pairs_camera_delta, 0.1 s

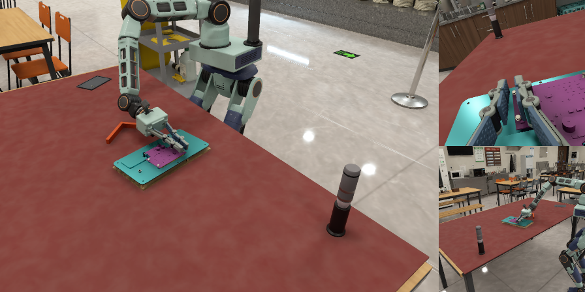R -129 -2 1116, 72 56 -42, -68 42 -61, 12. Base. Camera 671, -1 -83 -56

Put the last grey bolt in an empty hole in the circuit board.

position x=+0 y=-11 z=-6 grip=+1
